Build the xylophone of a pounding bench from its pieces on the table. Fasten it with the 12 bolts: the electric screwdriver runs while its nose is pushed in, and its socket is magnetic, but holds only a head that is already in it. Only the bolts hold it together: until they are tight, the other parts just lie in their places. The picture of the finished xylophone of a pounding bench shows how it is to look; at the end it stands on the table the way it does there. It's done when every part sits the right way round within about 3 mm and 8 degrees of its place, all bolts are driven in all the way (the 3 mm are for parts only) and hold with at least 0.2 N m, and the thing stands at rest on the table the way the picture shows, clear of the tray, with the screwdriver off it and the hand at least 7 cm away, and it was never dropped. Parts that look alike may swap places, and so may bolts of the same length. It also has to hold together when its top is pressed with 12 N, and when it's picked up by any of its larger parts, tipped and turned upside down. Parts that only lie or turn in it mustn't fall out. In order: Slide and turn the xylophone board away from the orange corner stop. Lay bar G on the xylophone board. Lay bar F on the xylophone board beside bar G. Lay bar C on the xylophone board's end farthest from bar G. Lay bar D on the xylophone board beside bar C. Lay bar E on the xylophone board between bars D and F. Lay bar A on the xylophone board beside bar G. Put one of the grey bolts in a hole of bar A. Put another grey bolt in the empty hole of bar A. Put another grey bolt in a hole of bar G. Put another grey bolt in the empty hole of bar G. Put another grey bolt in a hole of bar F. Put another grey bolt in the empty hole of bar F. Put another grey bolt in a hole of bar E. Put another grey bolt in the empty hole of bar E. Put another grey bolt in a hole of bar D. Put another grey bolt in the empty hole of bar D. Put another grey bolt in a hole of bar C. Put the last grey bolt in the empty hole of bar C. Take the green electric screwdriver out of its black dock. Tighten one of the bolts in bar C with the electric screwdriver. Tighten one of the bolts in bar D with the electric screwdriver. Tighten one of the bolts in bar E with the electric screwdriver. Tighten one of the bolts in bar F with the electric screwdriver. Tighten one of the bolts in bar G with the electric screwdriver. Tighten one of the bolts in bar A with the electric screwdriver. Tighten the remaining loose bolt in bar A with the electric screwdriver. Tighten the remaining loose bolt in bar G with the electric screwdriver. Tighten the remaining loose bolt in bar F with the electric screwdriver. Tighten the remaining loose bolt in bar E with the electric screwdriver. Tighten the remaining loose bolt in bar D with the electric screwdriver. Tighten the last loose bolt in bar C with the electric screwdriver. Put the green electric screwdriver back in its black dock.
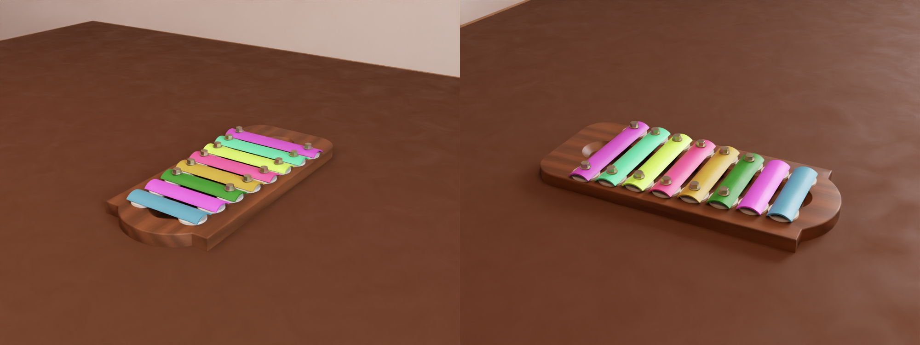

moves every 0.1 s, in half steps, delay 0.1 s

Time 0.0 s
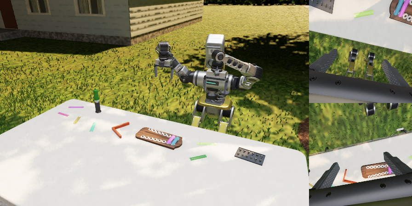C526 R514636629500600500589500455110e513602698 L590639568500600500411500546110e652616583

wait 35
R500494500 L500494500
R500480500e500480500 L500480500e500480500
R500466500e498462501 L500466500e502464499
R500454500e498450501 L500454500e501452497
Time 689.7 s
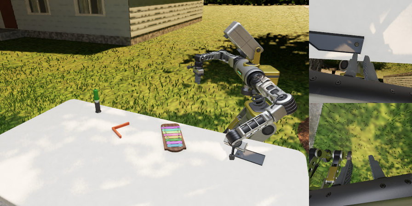C526 R590677710499600500475500597040e649628751 L617703511539571559422491562016e654625493

L504518496
L500512500
hold
hold
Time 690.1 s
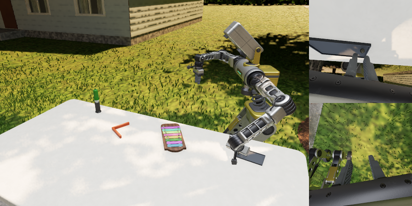C526 R590677710499600500475500597040e649628752 L618707510539570559422491562016e653626493

hold
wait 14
L500502500
L498508500
L498512502
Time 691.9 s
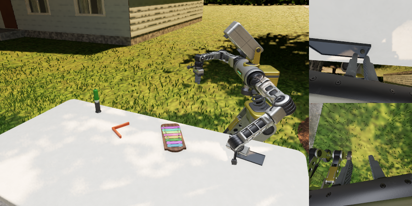C526 R590677710499600500475500597040e649628751 L618707510539571559422491562016e652626493

L498512504
L498510502
hold
L500502500
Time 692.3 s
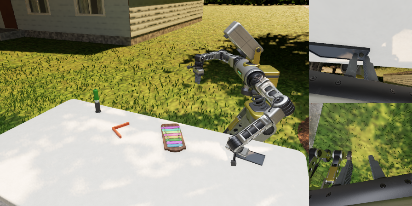C526 R590677710499600500475500597040e649628752 L617710511539570559422491562016e651627493

L500500500500500500497
L500500500500500498497
L500500500500500500497
L500500500500500500497
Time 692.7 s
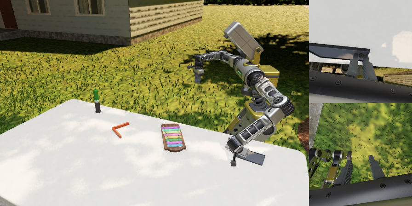C526 R590677710499600500475500597040e649628752 L617710511540570559422491562012e651627493

L500500500500500500497
hold
hold
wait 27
L502492500
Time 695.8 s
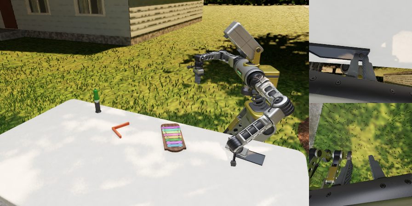C526 R590677710499600500475500597040e649628751 L617710511539570559422491562011e651627493

L502482500
L498472502
L490468509496500502500
L473478526488500507500
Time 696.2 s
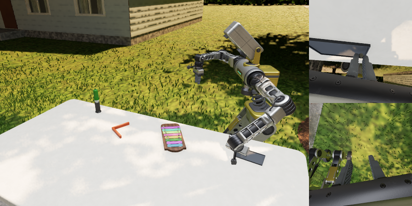C526 R590677710499600500475500597040e649628751 L617705511539571559422491562011e654625493

L454490543481498509500
L435496554475496514500
L423498559471496516500
L420500563469494518500
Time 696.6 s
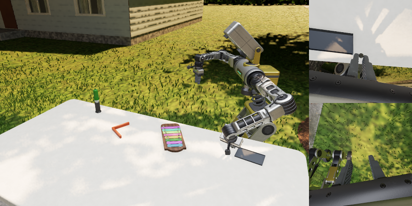C526 R590677710499600500475500597040e649628751 L606703521532582547422495562011e652626493

L422500567467494518500
L424500571467494518500
L426500572469494518500
L426498570469494520500e427530520
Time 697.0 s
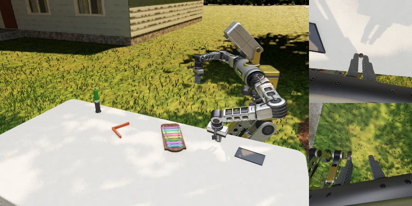C526 R590677710499600500475500597040e649628751 L589703536519595525420500560011e640633495

L426496566469494520500
L426494564469494520500
L428498564471494520500
L428496566471494520500
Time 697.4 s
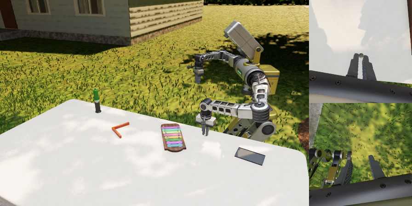C526 R590677710499600500475500597040e649627752 L572702551503600503417501556011e621640503

L426494570469494520500e404520572
L424494571469494522500
L424494569471494522500
L426494566471494522500
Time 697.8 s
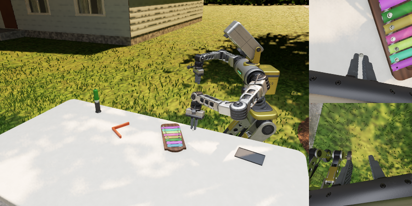C526 R590677710499600500475500597040e649627751 L555701566488597479415501552011e601644521

L428492566471494522500
L437494558475496519500
L449498545481498515500
L467510526488498509500
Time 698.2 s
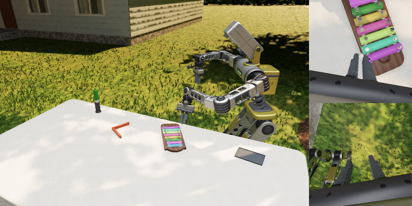C526 R590677710499600500475500597040e649627752 L541699580476588460413498549011e589645541

L484522509494500504500
L496524500
L500516500
L500510500
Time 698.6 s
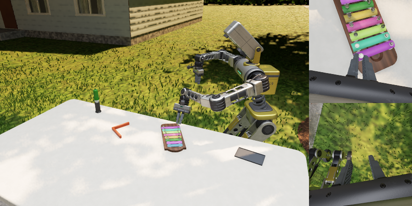C526 R590677710499600500475500597040e649627751 L537703582473586456413497548011e589647545

hold
hold
hold
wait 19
L500500498500500502500
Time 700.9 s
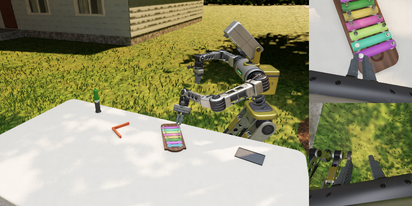C526 R590677710499600500475500597040e649627752 L537704582473586456413497549011e589647545

L502502498
hold
L500502500
L500504500
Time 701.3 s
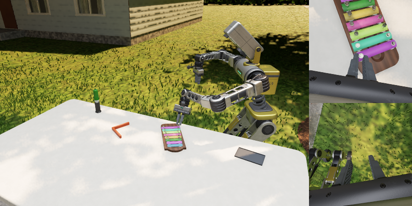C526 R590677710499600500475500597040e649627752 L538704582472586456413496548011e589647544

L500504500
L500504498
hold
L500504500
L500506500
L500508500
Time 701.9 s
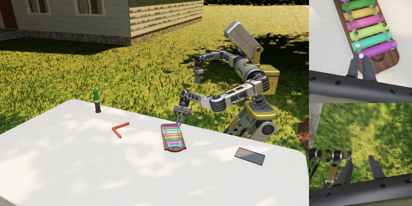C526 R590677710499600500475500597040e649627752 L538705582472586456413496548011e589647544

hold
L500500500
hold
hold
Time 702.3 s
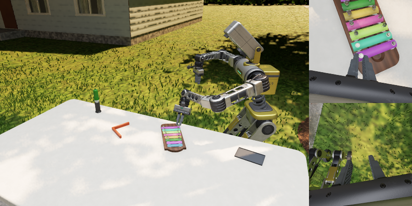C526 R590677710499600500475500597040e649627751 L538705582472586456413497549011e589647544

hold
hold
hold
hold
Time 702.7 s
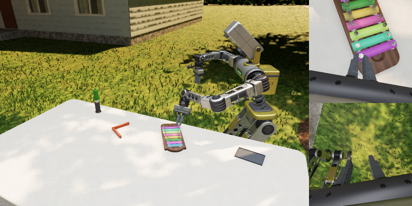C526 R590677710499600500475500597040e649627752 L538705582472586456413497548011e589647544

hold
hold
hold
hold
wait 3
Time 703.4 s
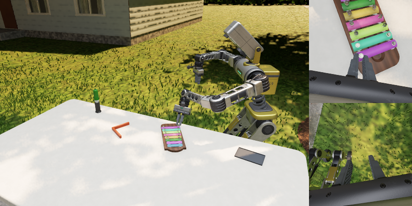C526 R590677710499600500475500597040e649627752 L537705582472586456413497548011e589647544

hold
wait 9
L498498500502500502500
L498498502504500504500
hold
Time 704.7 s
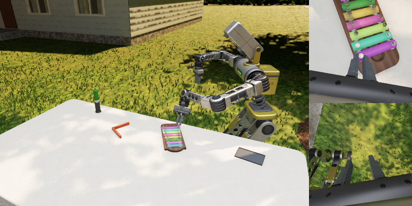C526 R590677710499600500475500597040e649627752 L537705582472586457413495548011e589647544

L500502500502500502500
hold
L498504500
L498504500
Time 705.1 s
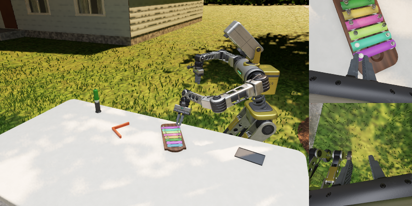C526 R590677710499600500475500597040e649627751 L537705582470586459413493548011e589647543

L500504500
L502506500
hold
L502508500
L500508500
L500500500
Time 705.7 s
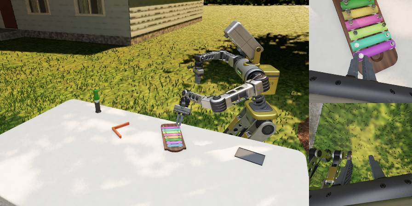C526 R590677710499600500475500597040e649627752 L537705582470586458413493548011e589647543

hold
L500500498500500500500
hold
hold
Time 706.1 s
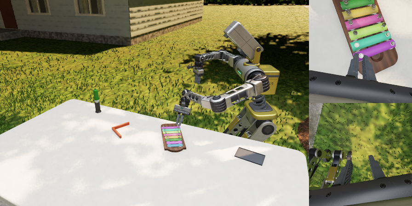C526 R590677710499600500475500597040e649627752 L537705582470586458413493548011e589647543

hold
hold
hold
hold
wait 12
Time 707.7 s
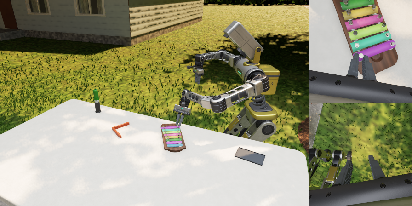C526 R590677710499600500475500597040e649627752 L537705582470586458413493548011e589647543

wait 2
L502500500
L504498502502500504500
L504496502502500506500
L502498500
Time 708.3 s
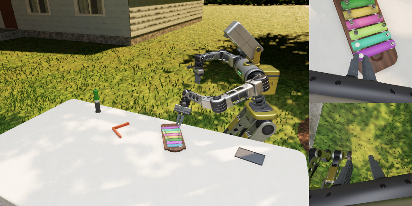C526 R590677710499600500475500597040e649627752 L538705582468586459413491548011e590647542

L500502500
L500504500
L500504500
L498504500
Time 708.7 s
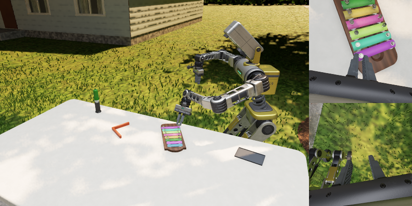C526 R590677710499600500475500597040e649627752 L538705582468585459413490548011e590648542

L498504498
hold
L500506498
hold
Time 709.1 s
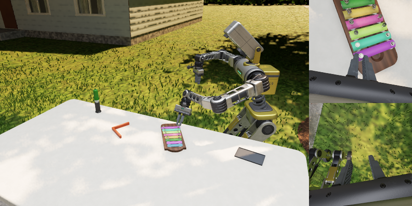C526 R590677710499600500475500597040e649627752 L538706582468585459413491548011e590648542

hold
L500500500
hold
hold
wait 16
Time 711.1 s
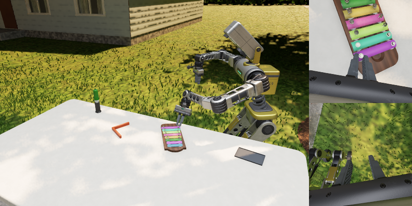C526 R590677710499600500475500597040e649627752 L538706582468586459413490548011e590648542

L500500500500500500505
hold
hold
hold
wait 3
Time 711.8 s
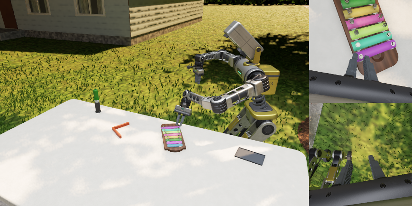C526 R590677710499600500475500597040e649627752 L538706582468586459413490548016e590648542

hold
hold
hold
hold
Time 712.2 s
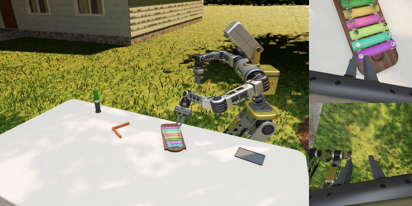C526 R590677710499600500475500597040e649627752 L538706582468586459413490548016e590648542

hold
hold
hold
hold
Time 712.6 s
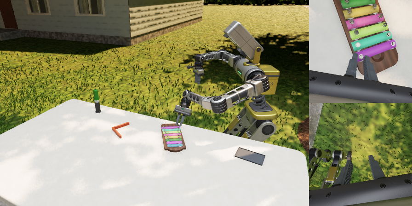C526 R590677710499600500475500597040e649627752 L538706582468586459413490548016e590648542

hold
hold
hold
hold
hold
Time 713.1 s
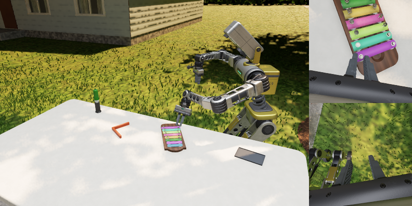C526 R590677710499600500475500597040e649627752 L538706582468586459413490548016e590648542

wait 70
L500498500
L500496502
L498488502
L500478502
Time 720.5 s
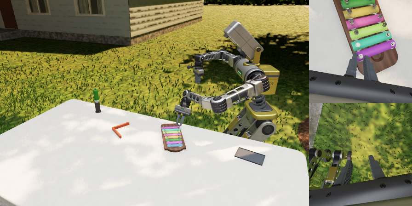C526 R590677710499600500475500597040e649627752 L537705582468586459413490548016e590647542

L500470502
L500466502
L500474500
L500488500
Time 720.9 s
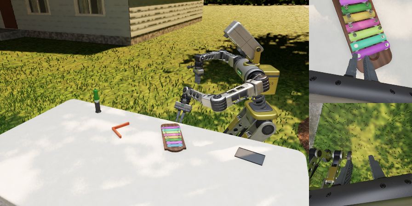C526 R590677710499600500475500597040e649627752 L537698582468585459413490548016e589644542

L500498500
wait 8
R500498500 L500498500
Re498512500 Le498510500
R500500500e498522500 L500500500
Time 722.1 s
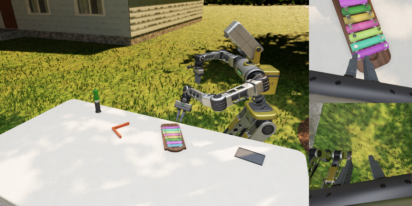C526 R590677710499600500475500597040e649628751 L537698582468585459413490548016e589645542

Re498524500
R500500500
L500500500
hold
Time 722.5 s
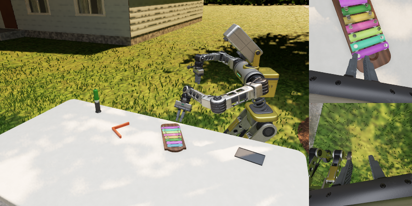C526 R590677710499600500475500597040e649631751 L537698582468586459413490548016e589647541

hold
hold
hold
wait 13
L500494500
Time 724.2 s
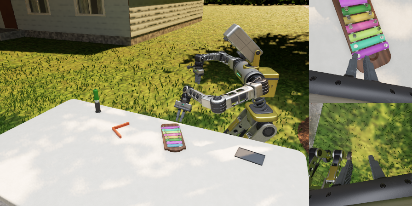C526 R590677710499600500475500597040e649631751 L537698582468585459413490548016e589647541

L500482500
L500470500
L500464498
L498470498e496476498
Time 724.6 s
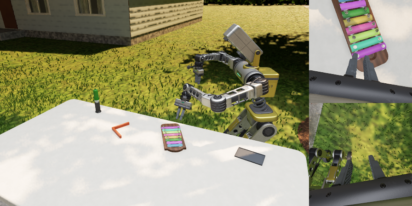C526 R590677710499600500475500597040e649631751 L537692582468586459413490548016e588644541

L500486500
Le498486500
hold
R500500500
